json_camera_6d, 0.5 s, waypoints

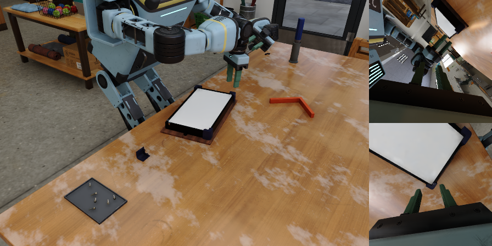R 190 -164 1253, -4 84 54, -36 -52 78, 46. L 282 -332 1351, -59 44 -67, 70 70 -16, 29. Base. Camera 645, 0 -84 -55
{"right": {"position": [0.190, -0.164, 1.253], "rotation": [-0.933, 0.163, -0.322, -0.359, -0.515, 0.778], "gripper": 0.046}, "left": {"position": [0.282, -0.332, 1.351], "rotation": [-0.402, 0.564, 0.721, 0.698, 0.699, -0.156], "gripper": 0.029}, "base": [0.000, 0.000, 0.000]}

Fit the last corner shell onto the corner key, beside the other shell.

{"right": {"position": [0.189, -0.163, 1.253], "rotation": [-0.933, 0.164, -0.321, -0.359, -0.516, 0.778], "gripper": 0.046}, "left": {"position": [0.282, -0.331, 1.350], "rotation": [-0.402, 0.563, 0.722, 0.699, 0.698, -0.156], "gripper": 0.029}, "base": [0.000, -0.053, 0.000]}
